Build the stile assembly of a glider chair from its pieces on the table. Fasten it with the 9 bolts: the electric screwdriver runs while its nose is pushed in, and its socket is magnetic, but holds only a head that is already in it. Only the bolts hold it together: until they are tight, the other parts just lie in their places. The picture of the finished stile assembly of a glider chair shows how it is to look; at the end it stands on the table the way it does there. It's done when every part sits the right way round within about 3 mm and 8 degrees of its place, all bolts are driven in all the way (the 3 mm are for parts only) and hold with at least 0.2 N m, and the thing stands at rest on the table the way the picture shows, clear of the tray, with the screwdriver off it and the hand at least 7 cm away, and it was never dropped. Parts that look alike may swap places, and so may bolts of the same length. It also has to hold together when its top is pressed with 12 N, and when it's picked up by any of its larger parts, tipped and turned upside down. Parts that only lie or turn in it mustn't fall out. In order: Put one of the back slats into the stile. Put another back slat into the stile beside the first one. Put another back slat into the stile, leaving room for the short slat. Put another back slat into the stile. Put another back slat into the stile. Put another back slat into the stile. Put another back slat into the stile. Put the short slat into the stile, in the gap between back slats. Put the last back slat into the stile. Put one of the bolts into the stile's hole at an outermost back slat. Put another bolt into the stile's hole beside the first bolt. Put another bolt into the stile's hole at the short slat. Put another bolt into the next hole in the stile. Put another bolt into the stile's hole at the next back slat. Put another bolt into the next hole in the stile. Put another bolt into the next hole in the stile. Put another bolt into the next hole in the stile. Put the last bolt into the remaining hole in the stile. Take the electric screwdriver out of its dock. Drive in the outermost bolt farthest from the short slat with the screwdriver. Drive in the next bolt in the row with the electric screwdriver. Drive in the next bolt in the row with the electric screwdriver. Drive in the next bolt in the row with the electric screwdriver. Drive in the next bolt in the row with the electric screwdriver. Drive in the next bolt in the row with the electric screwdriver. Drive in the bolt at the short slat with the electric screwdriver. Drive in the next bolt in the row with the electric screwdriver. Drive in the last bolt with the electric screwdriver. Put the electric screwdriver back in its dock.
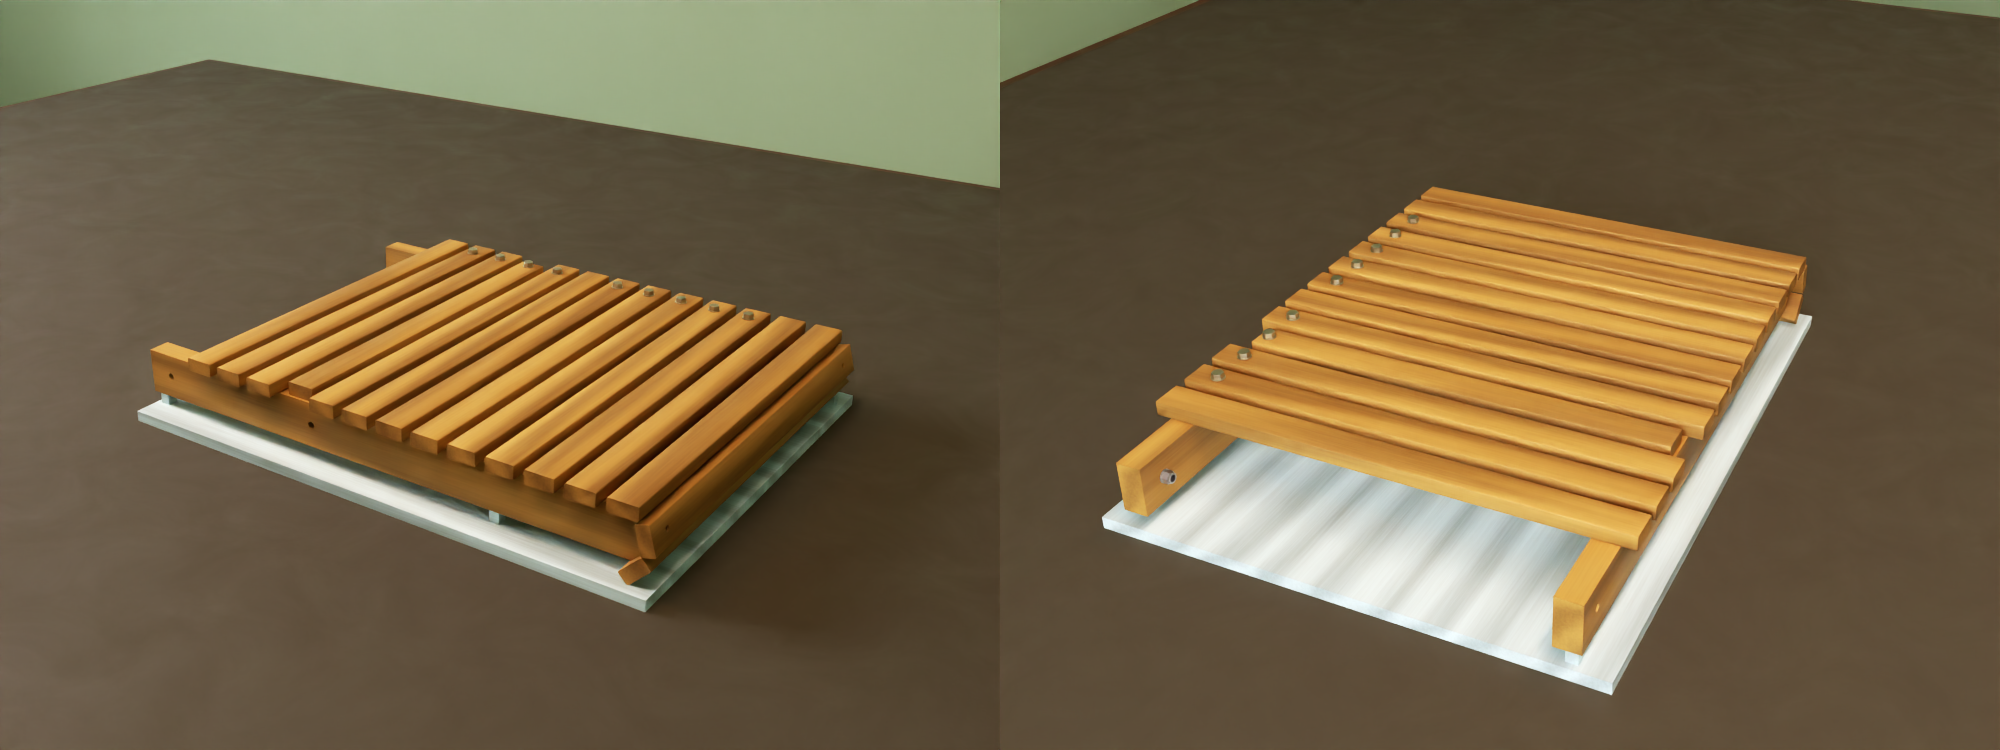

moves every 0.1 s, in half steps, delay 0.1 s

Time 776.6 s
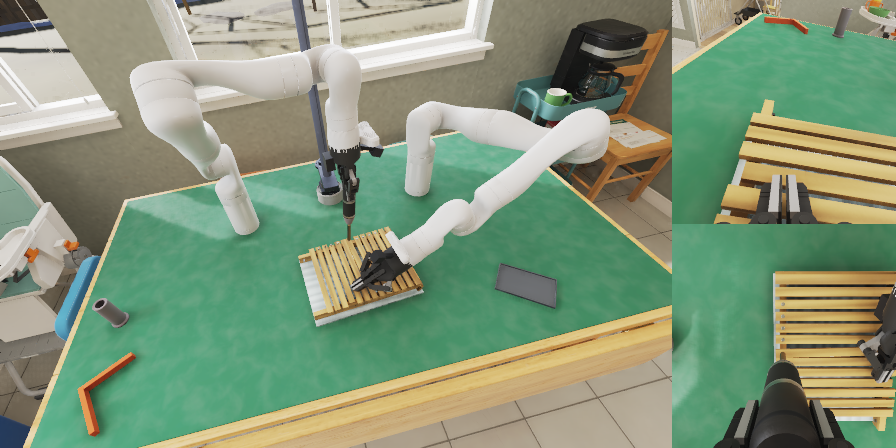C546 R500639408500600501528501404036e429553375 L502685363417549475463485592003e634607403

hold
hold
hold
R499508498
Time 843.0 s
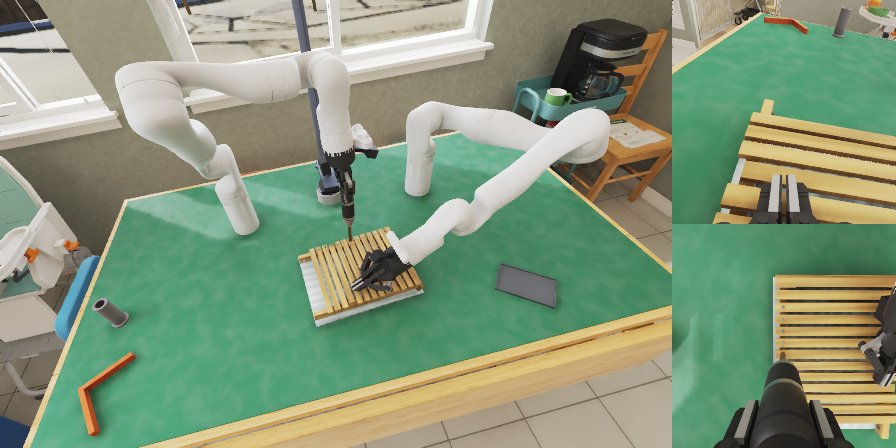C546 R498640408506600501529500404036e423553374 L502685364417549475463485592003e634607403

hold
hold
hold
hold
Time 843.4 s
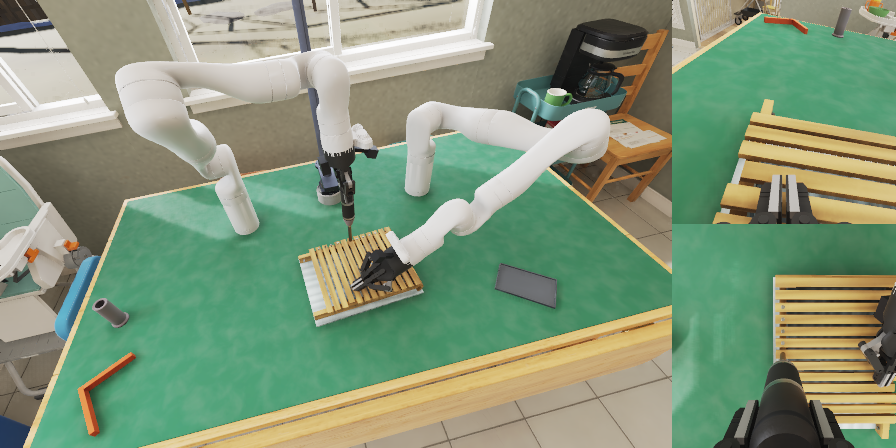C546 R498640408506600501529500404036e423553374 L502685364417549475463485592003e634607403

hold
hold
hold
hold
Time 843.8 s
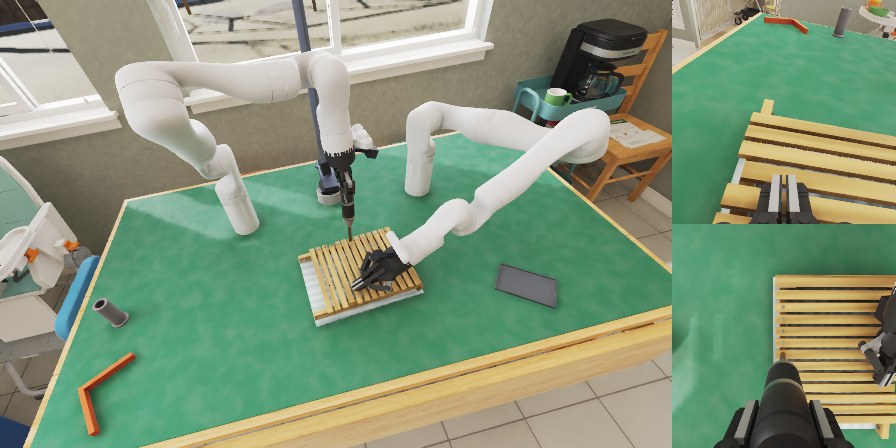C546 R498640408506600501529500404036e423553374 L502685364417549475463485592003e634607403

hold
hold
hold
hold
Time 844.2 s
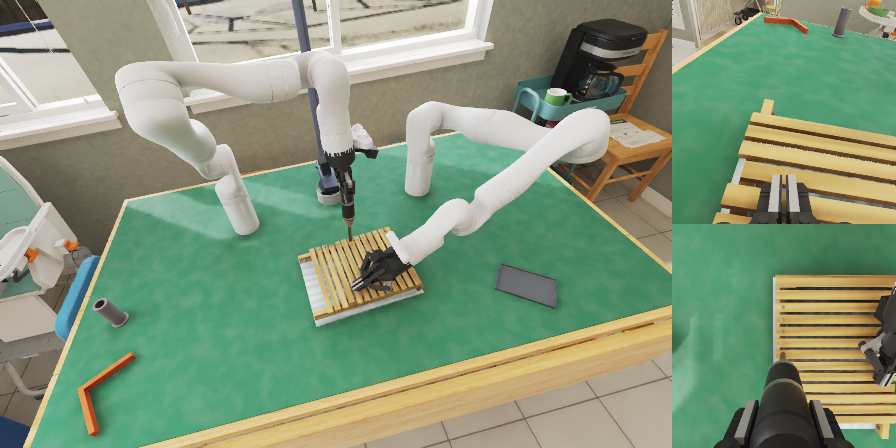C546 R498640408506600501529500404036e423553374 L502685364417549475463485592003e634607403

hold
hold
hold
hold
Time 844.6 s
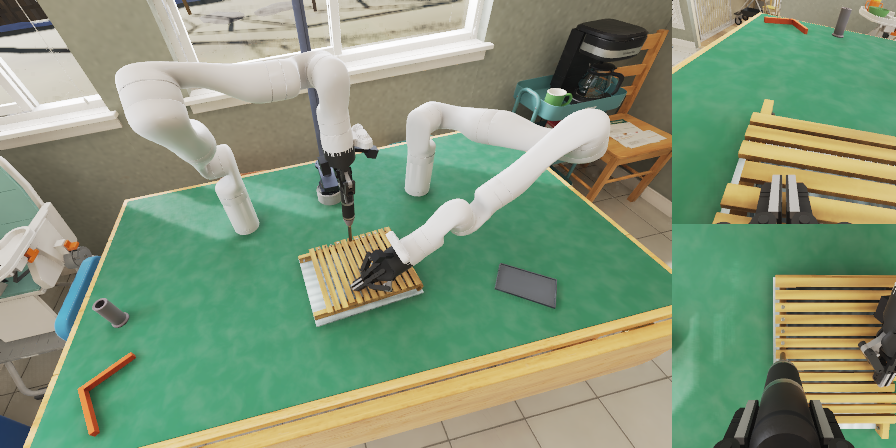C546 R498640408506600501529500404036e423553374 L502685364417549475463485592003e634607403

hold
hold
hold
hold
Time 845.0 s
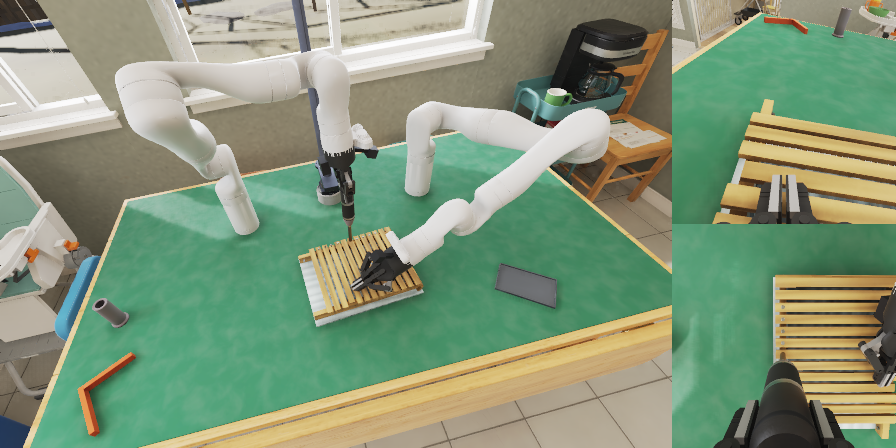C546 R498640408506600501529500404036e423553374 L502685364417549475463485592003e634607403

hold
hold
hold
hold
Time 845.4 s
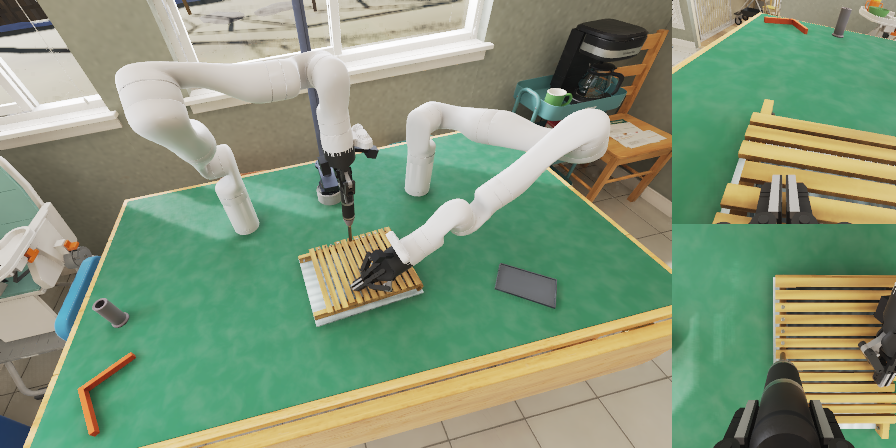C546 R498640408506600501529500404036e423553374 L502685364417549475463485592003e634607403

hold
hold
hold
hold
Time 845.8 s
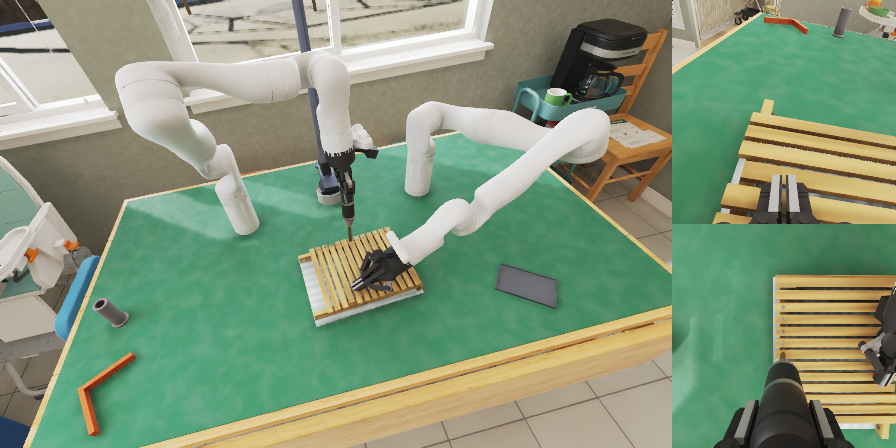C546 R498640408506600501529500404036e423553374 L502685364417549475463485592003e634607403

hold
hold
hold
hold
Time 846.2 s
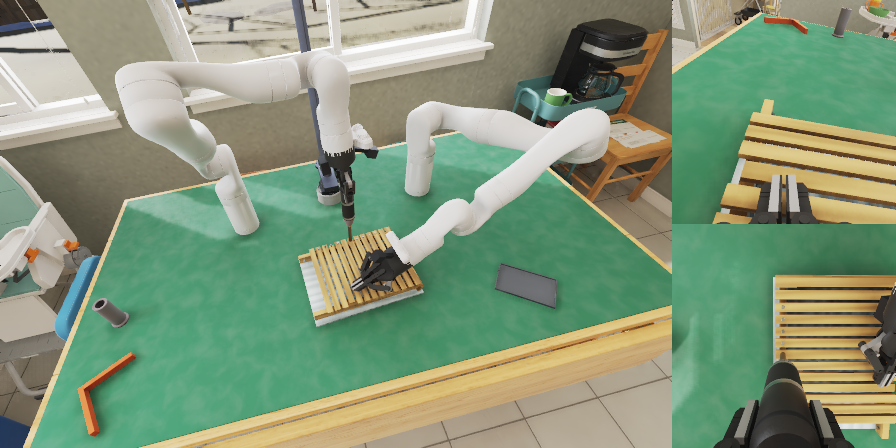C546 R498640408506600501529500404036e423553374 L502685364417549475463485592003e634607403

hold
hold
hold
hold
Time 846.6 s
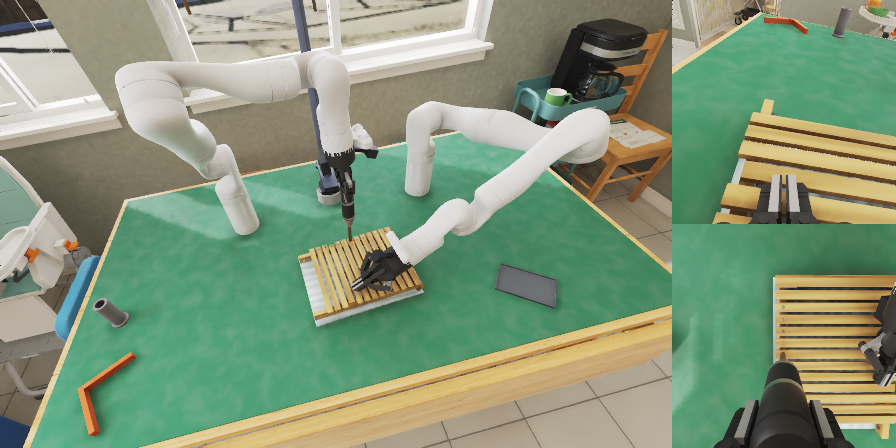C546 R498640408506600501529500404036e423553374 L502685364417549475463485592003e634607403

hold
hold
hold
hold
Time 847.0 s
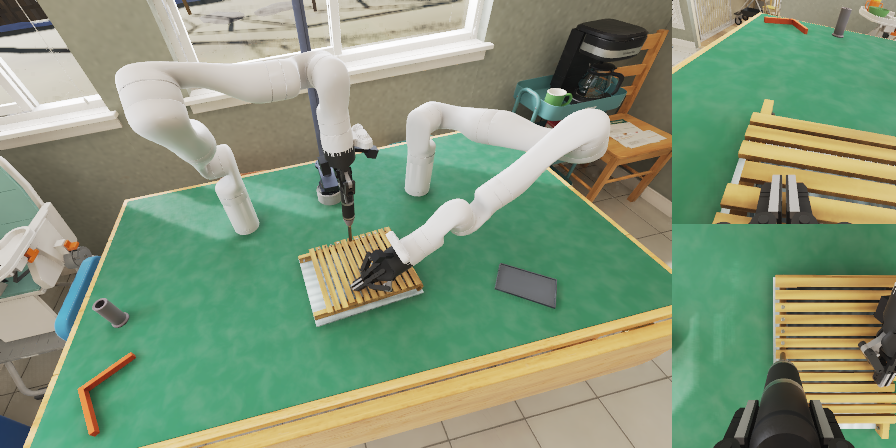C546 R498640408506600501529500404036e423553374 L502685364417549475463485592003e634607403

hold
hold
hold
hold
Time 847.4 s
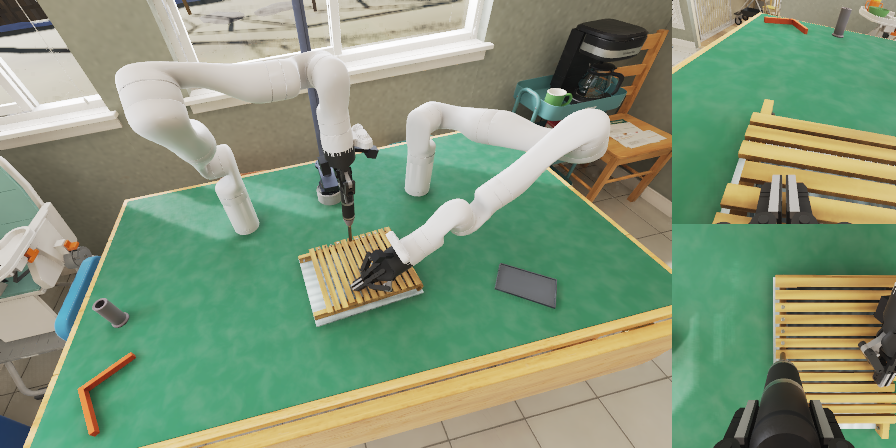C546 R498640408506600501529500404036e423553374 L502685364417549475463485592003e634607403

R500506500
R500502500
R500496500
R498488499e495502496
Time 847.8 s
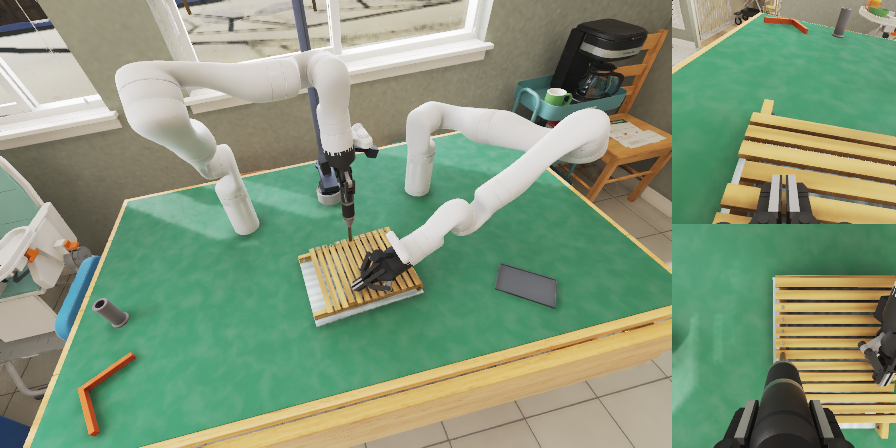C546 R498640408506600501529499404036e423553374 L502685364417549475463485592003e634607403

R496482499
R496478499
R492478498
R485488494
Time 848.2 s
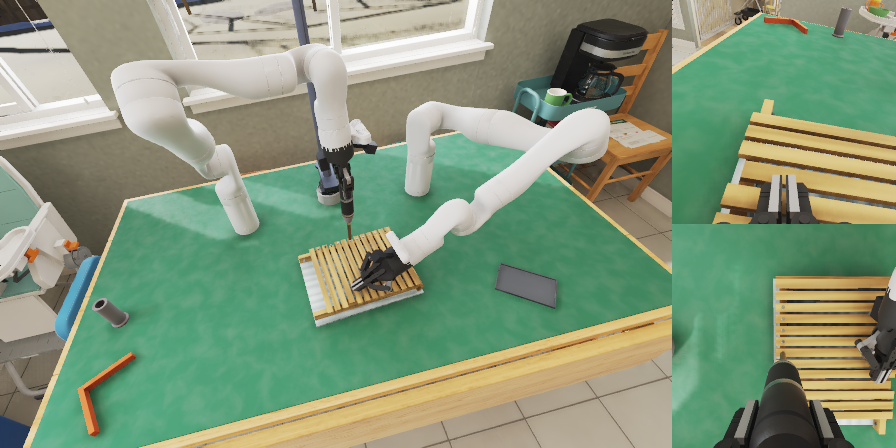C546 R498637408506600501529499404036e422552374 L502685364417549475463485592003e634607404

R481494493
R476496495
R474496495
R475496493
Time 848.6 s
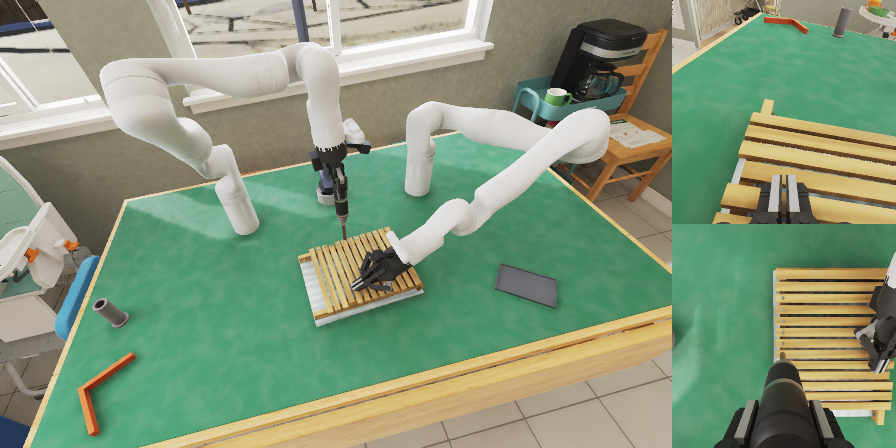C546 R493636406506600501529499404036e418551374 L502685364417549475463485592003e634607404

R477498493
R479500492
R485504496
R490506497
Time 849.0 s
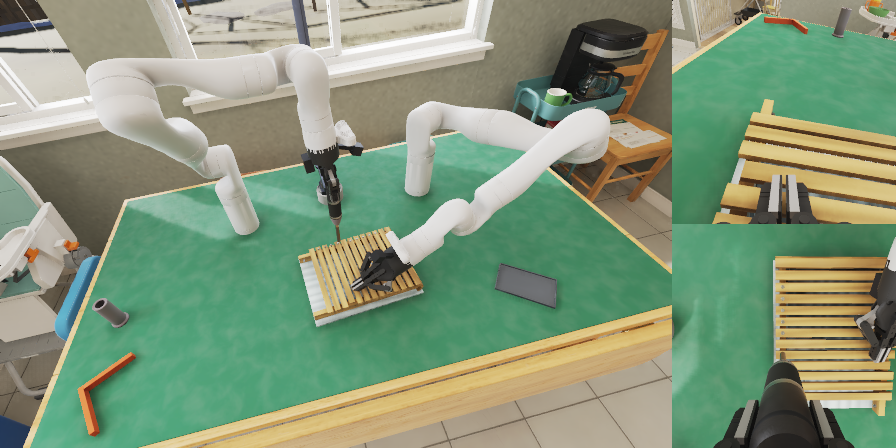C546 R489636405506600501529499404036e412551374 L502685364417549475463485592003e634607404

R496506499
R501506498
R500506500
R499506502
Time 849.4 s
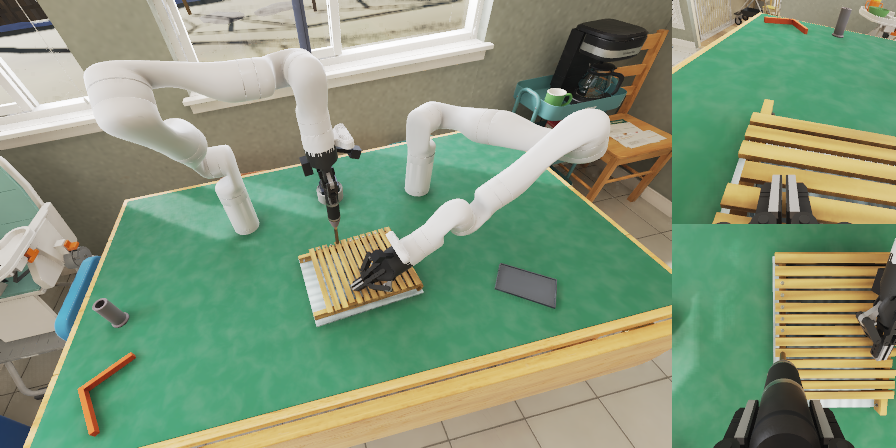C546 R488638405506600501529499404036e411551373 L502685364417549475463485592003e634607404

R499508502
R500508500
R500510500
hold
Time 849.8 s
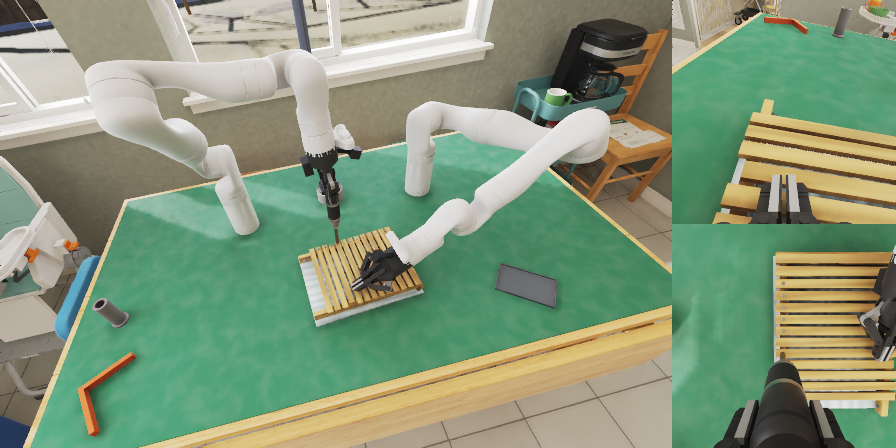C546 R488638405506600501529499404036e412551373 L502685364417549475463485592003e634607403

R500506500
R500506500
hold
R498508499
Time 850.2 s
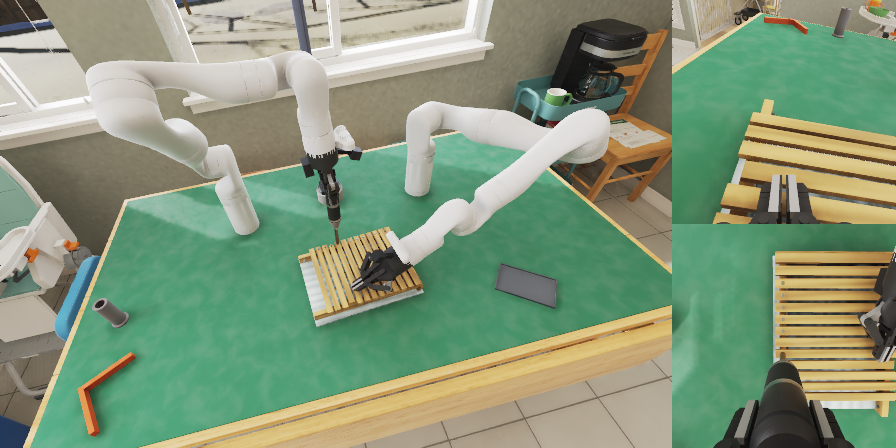C546 R488639405506600501529499404036e412551373 L502685364417549475463485592003e634607403

R498508499 L499502502
L501498502
R500508500 L498494499
L491490495
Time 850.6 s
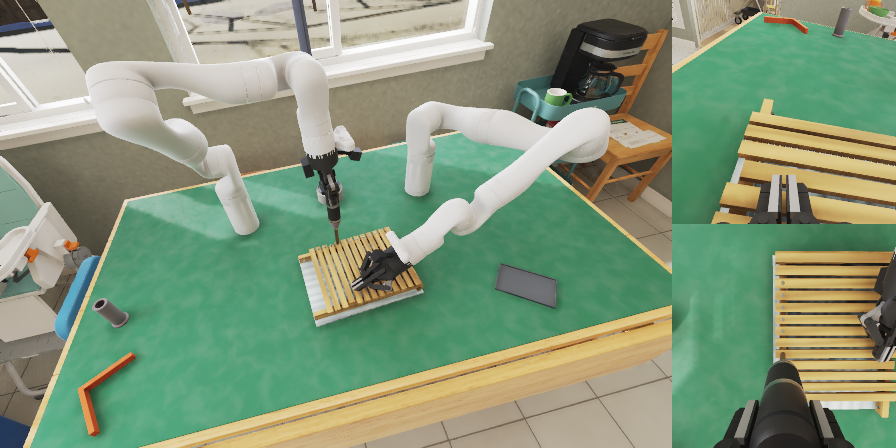C546 R488639405506600501529499404036e412551373 L502685364417549475463485592003e634607404

L481490495
R498506499 L474494495
L479500494
L489504495
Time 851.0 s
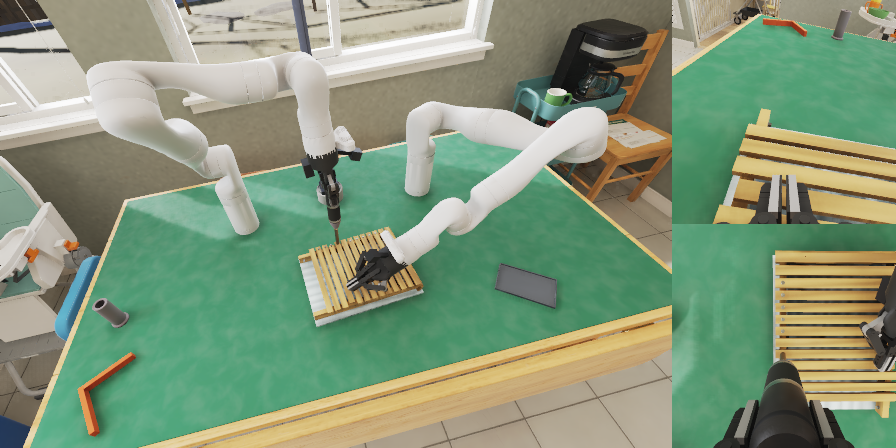C546 R488639405506600501529499404036e412551373 L498683363417549475463485592003e631605401

L497506497
L498508499
R500506500 L500510500
L500510500
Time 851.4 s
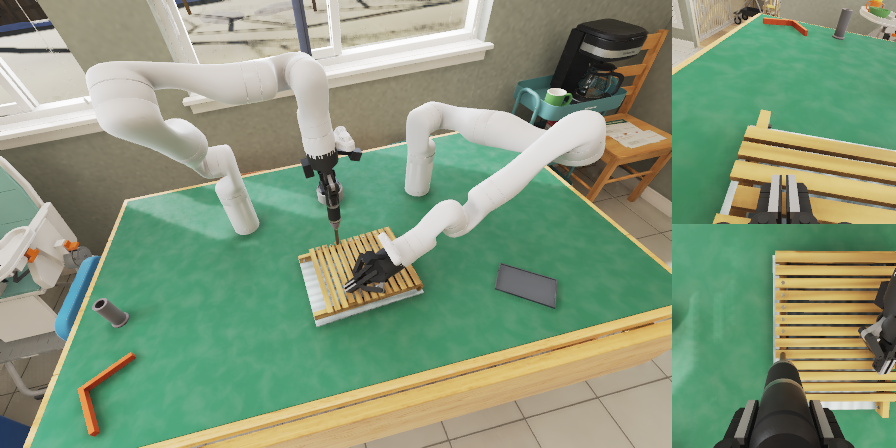C546 R488639405506600501529499404036e412551373 L497684362417549475463485592003e629606400

R500508500 L500506500
hold
hold
hold
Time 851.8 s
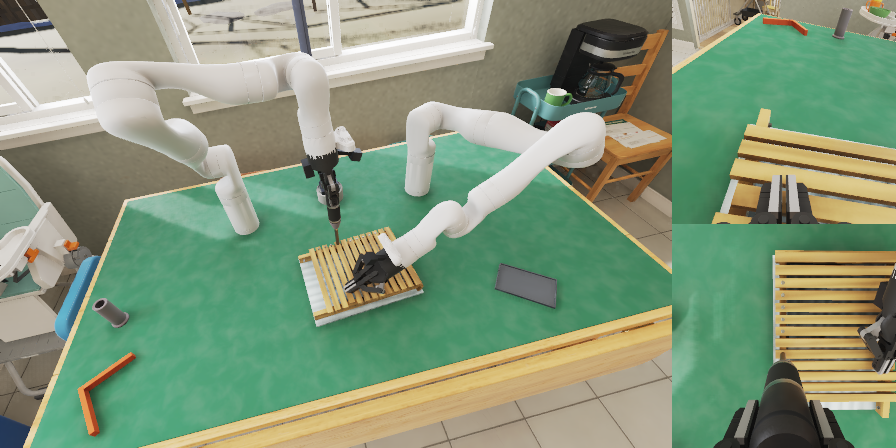C546 R488640405506600501529499404036e412551373 L497685362417549475463485592003e629607400

R498508499
hold
hold
hold
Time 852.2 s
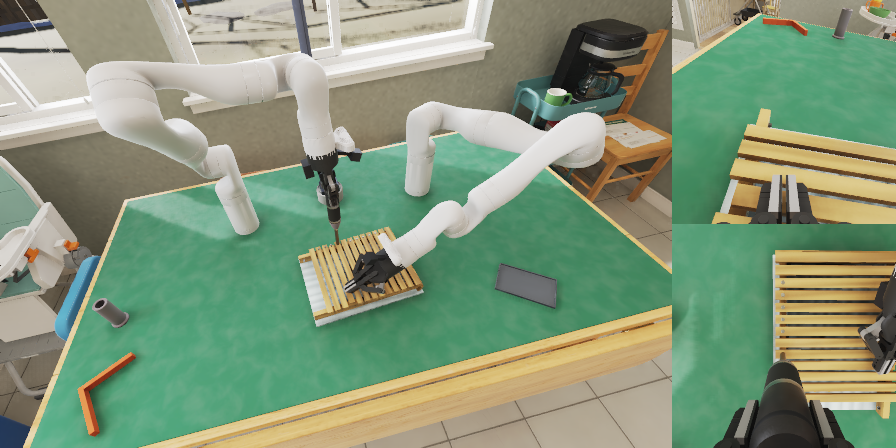C546 R488640405506600501529499404036e412551373 L497685362417549475463485592003e629607400

R498508499
hold
R498508499
hold
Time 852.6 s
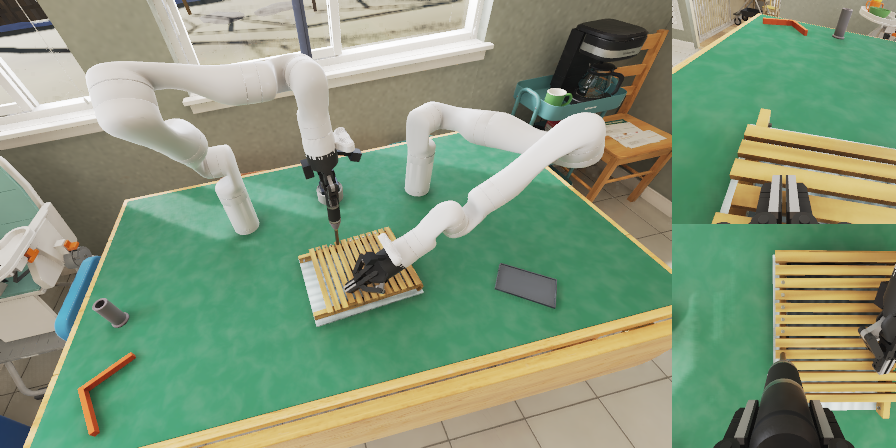C546 R488640405506600501529499404036e412551373 L497685362417549475463485592003e630607400

hold
R500508500
hold
R499508498
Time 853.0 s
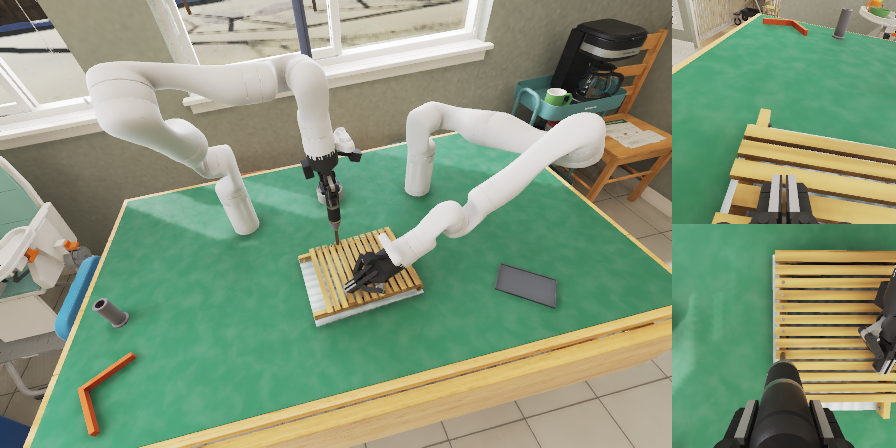C546 R488640405506600501529499404036e412551373 L497685362417549475463485592003e630607400

R499508498
hold
R500508500
hold
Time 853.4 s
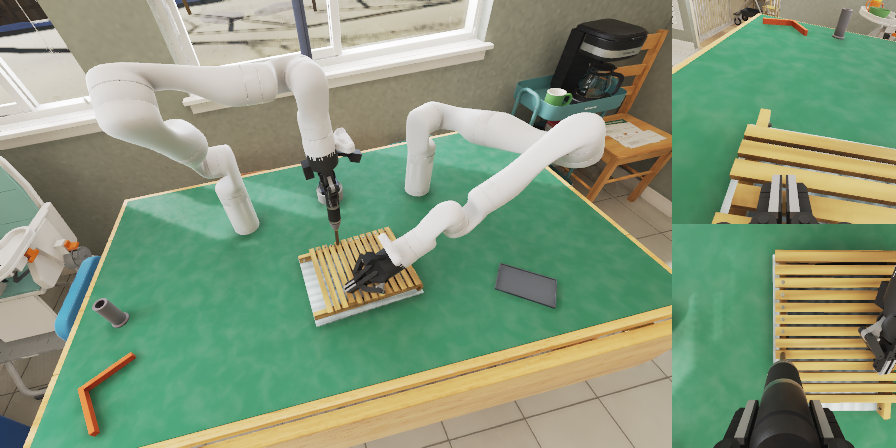C546 R488640405506600501529499404036e412552373 L497685362417549475463485592003e630607400

hold
hold
hold
hold
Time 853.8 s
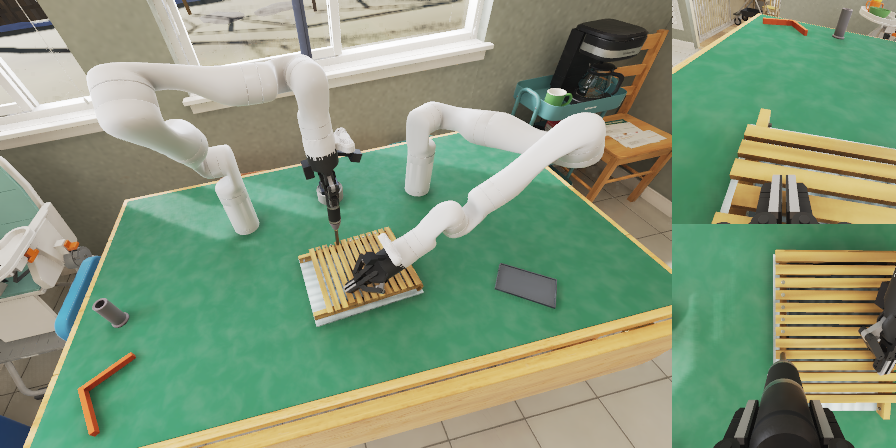C546 R488640405506600501529499404036e412552373 L497685362417549475463485592003e630607400

hold
hold
hold
hold
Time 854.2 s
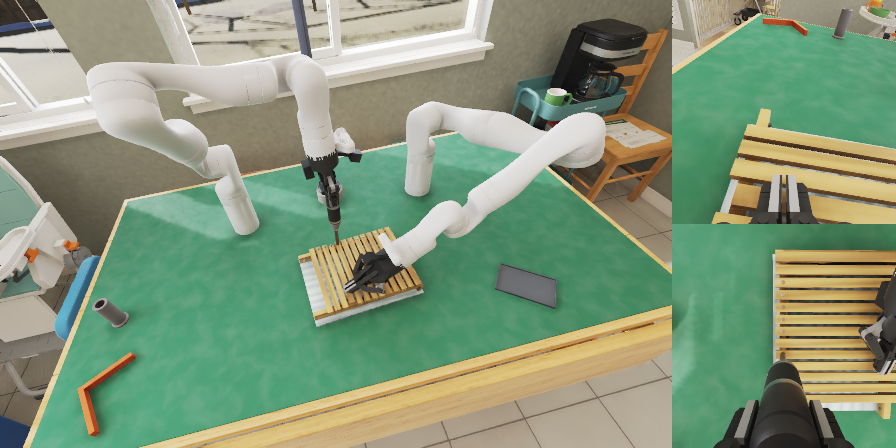C546 R488640405506600501529499404036e412551373 L497685362417549475463485592003e630607400

hold
hold
hold
hold
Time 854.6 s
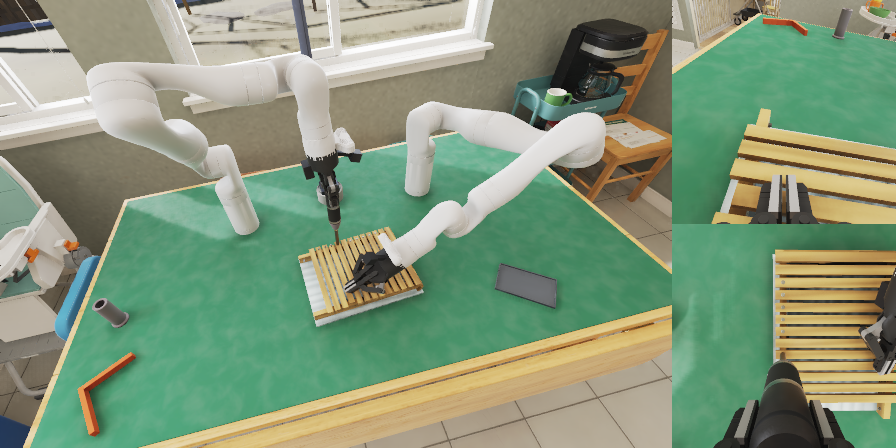C546 R488640405506600501529499404036e412551373 L497685362417549475463485592003e630607400

hold
hold
hold
hold
